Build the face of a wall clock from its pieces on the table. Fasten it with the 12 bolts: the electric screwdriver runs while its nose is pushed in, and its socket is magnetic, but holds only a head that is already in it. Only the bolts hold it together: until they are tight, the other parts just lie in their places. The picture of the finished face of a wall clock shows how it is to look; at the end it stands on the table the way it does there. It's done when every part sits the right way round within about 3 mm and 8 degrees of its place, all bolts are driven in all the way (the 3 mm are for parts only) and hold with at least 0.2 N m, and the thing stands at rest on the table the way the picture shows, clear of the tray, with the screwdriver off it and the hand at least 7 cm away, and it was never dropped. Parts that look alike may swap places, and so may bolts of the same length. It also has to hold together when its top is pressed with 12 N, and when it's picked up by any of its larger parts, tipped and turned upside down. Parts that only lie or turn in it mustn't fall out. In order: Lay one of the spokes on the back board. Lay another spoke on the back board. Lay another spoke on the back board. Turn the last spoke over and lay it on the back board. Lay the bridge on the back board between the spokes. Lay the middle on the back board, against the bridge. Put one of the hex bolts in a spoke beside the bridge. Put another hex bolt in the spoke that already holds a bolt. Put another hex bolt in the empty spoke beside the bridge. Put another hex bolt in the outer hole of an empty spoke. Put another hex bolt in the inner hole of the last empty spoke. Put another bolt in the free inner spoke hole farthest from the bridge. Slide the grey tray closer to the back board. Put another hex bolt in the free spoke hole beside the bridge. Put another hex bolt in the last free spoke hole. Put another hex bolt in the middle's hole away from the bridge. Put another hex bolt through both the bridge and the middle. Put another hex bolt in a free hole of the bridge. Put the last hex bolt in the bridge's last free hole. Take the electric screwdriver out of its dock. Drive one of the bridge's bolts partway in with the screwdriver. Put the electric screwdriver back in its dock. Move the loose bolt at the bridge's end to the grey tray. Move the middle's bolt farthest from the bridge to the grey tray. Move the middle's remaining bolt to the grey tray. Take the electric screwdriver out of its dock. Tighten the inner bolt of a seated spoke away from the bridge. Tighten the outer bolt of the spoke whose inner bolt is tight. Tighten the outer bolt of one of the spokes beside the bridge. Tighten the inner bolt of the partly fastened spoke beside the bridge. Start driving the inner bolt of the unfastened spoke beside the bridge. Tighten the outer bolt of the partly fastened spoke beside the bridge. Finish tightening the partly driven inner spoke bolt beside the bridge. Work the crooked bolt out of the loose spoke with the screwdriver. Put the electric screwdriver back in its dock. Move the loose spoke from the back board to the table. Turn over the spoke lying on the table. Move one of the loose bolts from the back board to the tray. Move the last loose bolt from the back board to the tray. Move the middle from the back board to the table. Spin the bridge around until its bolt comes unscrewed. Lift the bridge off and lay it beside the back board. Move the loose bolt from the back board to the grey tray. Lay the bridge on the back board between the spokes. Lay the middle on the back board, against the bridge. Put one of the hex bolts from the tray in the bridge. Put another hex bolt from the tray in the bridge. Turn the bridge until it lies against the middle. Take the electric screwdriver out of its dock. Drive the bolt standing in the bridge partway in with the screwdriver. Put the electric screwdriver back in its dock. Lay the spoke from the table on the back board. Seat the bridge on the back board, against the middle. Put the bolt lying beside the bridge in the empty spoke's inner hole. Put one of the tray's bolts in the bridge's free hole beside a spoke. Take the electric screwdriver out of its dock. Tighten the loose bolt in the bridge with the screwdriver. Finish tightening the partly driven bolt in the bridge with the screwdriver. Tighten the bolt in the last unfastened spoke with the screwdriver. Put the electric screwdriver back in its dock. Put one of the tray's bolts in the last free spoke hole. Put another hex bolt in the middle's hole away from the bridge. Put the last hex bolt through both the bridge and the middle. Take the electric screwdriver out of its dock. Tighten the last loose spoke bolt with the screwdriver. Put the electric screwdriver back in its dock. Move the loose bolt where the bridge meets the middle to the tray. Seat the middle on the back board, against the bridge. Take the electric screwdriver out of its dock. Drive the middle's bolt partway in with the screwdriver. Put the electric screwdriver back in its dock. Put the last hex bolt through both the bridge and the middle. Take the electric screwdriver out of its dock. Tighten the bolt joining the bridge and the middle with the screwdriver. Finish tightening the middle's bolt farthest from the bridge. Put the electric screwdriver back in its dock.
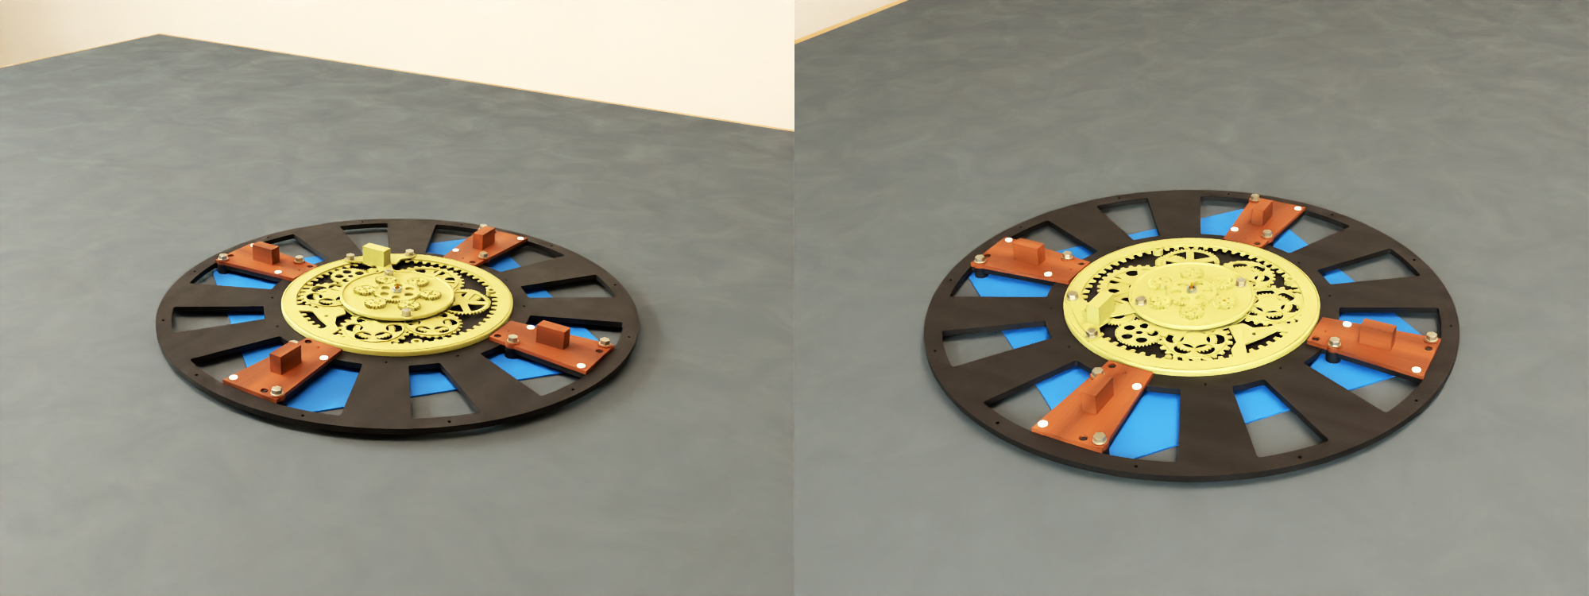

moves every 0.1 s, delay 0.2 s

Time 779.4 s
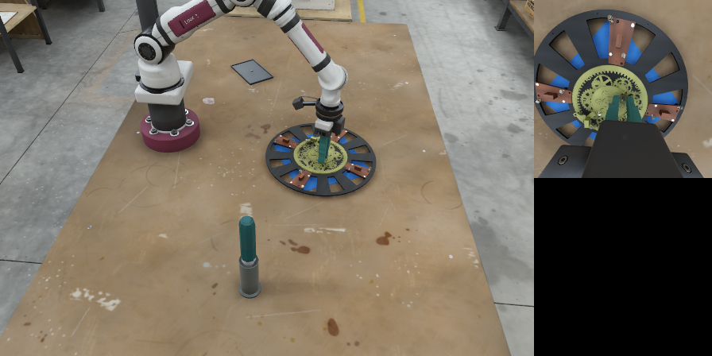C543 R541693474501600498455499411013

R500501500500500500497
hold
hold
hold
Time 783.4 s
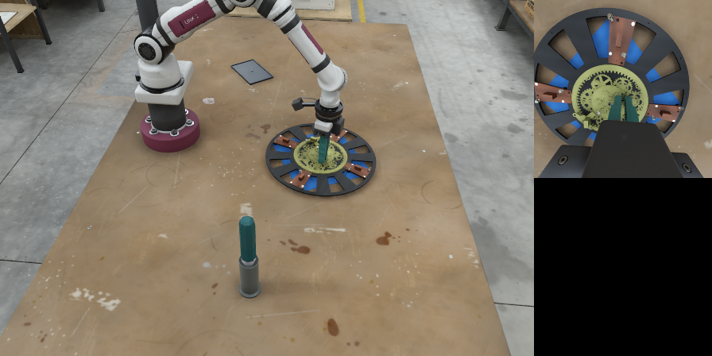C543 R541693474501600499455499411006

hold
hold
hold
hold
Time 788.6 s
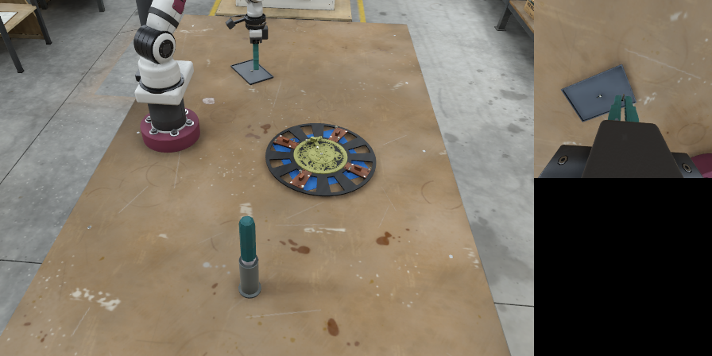C543 R492686590502600498508497400006

R485512534501495501500
R491516521
R496518510
R499516503
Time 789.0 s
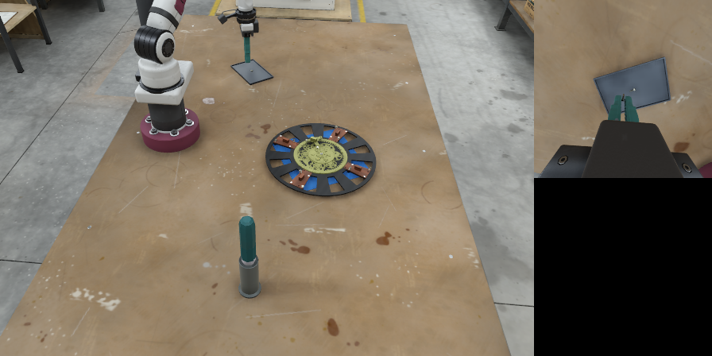C543 R485689605502600498516497401006

R500511501
R500506501
hold
hold
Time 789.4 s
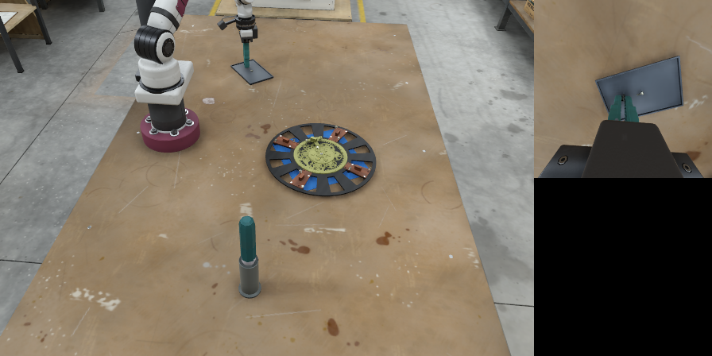C543 R484696607502600499516498401006

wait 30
R500500500500499500505
hold
hold
hold
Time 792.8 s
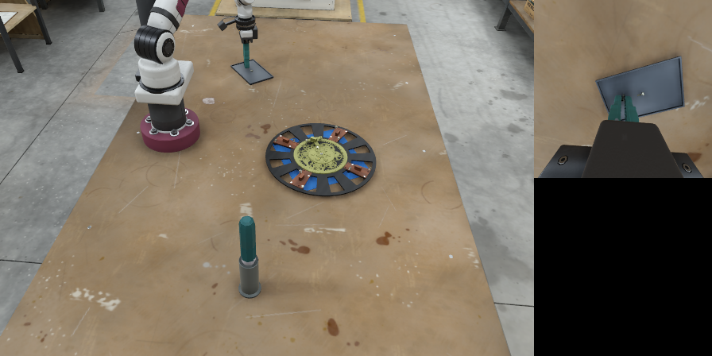C543 R484696607502600499517499401006

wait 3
R500497500
R500493500
R501487496500502500500
R503482491500505500500
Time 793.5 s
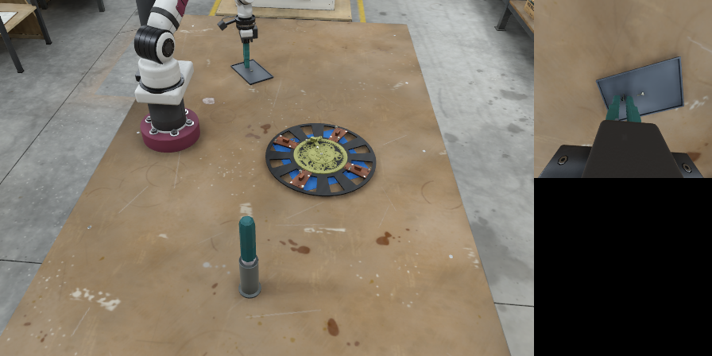C543 R484696607502600499517499402011

R509484480500513500500
R515491466500521500500
R519496454500527500500
R520498448499530500500
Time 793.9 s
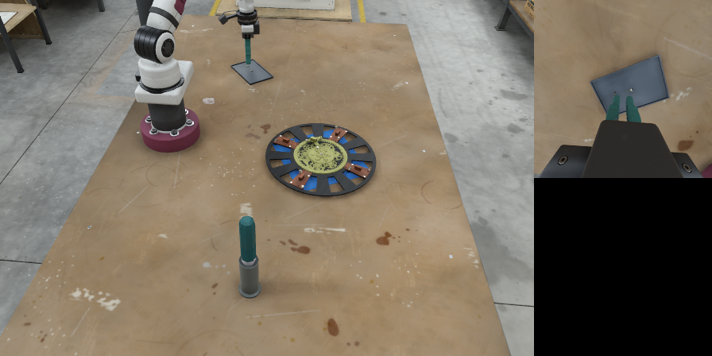C543 R487689601502600500504499400011

R521499447499532500500
R522499447499532500505
R523499447498532500500
R524498447498532500500
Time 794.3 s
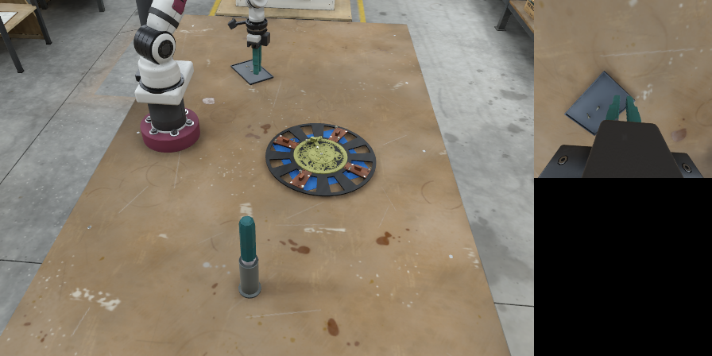C543 R494688583501600500467500406011

R524498448498532500500
R524499447499532500500
R524500447499532499500
R524500447498532499500
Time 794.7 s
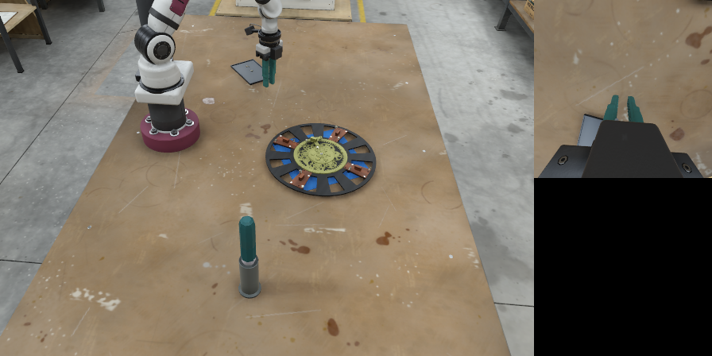C543 R505687559500600499425499434016

R524499447498533500500
R524497447498533500508
R524497447498532500500
R523498447498532500500
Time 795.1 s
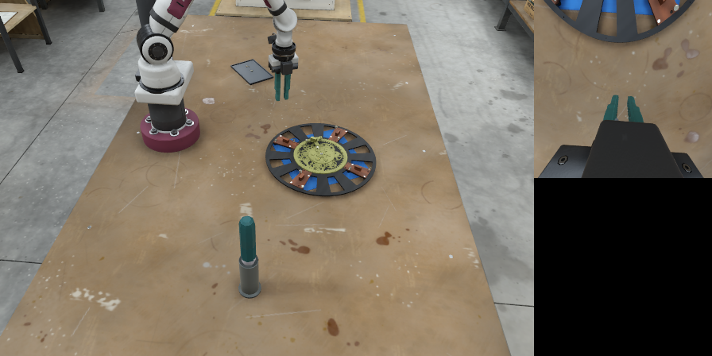C543 R515687538499600499403499475016

R523499447498532499500
R523499447498532499500
R522499446499532500500
R521499445499532500500
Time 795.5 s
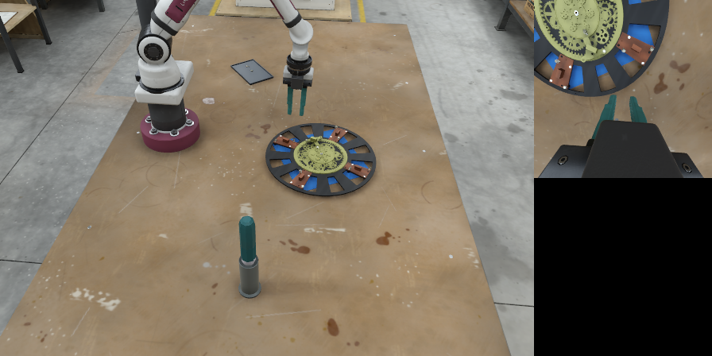C543 R524686517498600499402498521024

R520500449498529499500
R518502455498526499500
R514505469498519499500
R509507482499510500500
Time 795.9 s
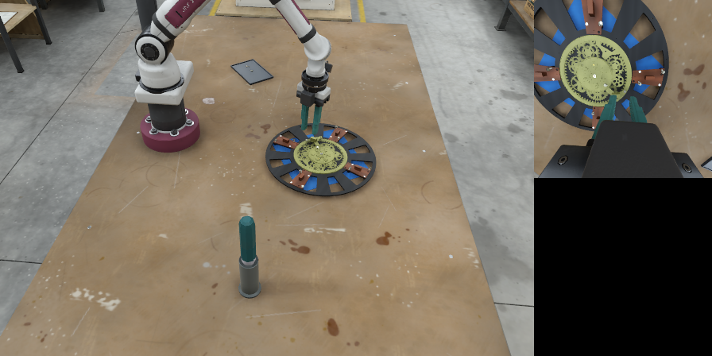C543 R533685496498600500420498560024

R504506492499504500500
hold
hold
hold
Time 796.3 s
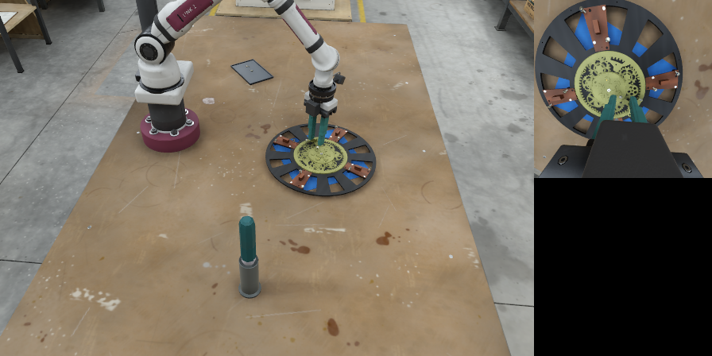C543 R536688489497600500430498571024

hold
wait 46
R501500500500499500500
R501500500500494500500
R501500501500487500500
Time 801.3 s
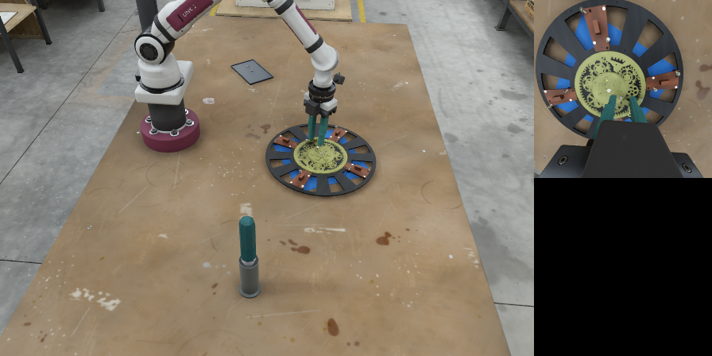C543 R536688489498600499430499571024

R501500501500477500500
R502500500500468500500
R502501500500463500500
R502501500500461500500
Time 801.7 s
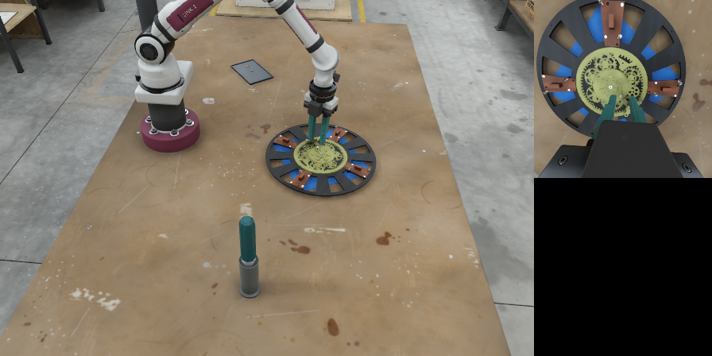C543 R537688489498600499414499552024

R501500500500461500500
R501500500500464500500
R501500500500472500500
R501500500500481500500
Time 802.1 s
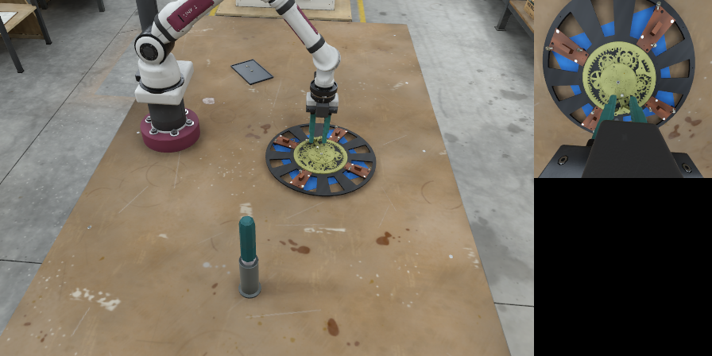C543 R538688489499600498400499498024

R501499500500490500500
hold
R500500500
hold
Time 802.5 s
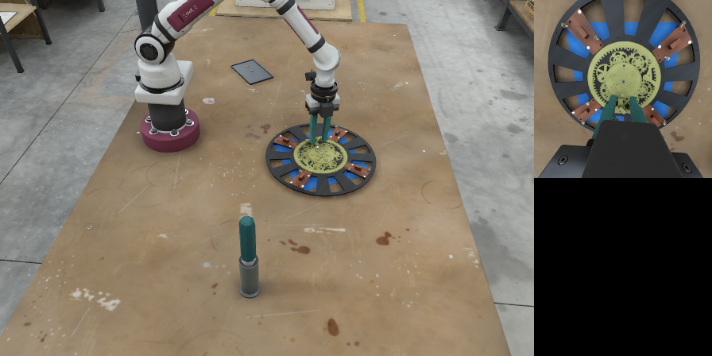C543 R538688489499600498403499474024

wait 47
R500501500500500500497
R500503500
R500506500501500500497
R500509499
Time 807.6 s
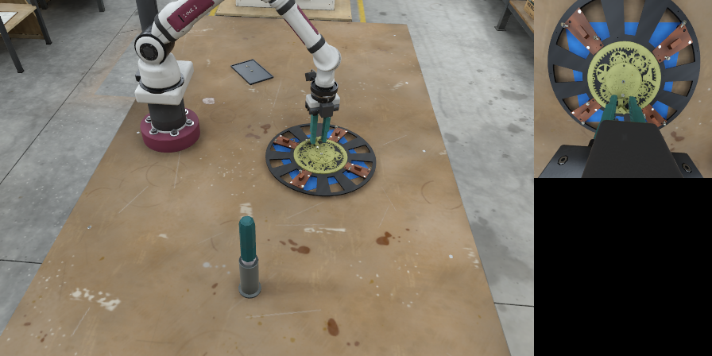C543 R538688489499600498403499475021

R500510499500500500497
R500508500
R500506500500500500497
R500504500
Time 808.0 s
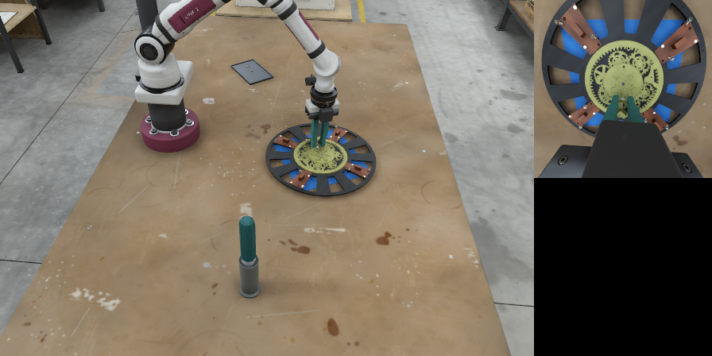C543 R538692488499600498403499475015

R500502500500500499497
hold
R500500500500500500497
hold
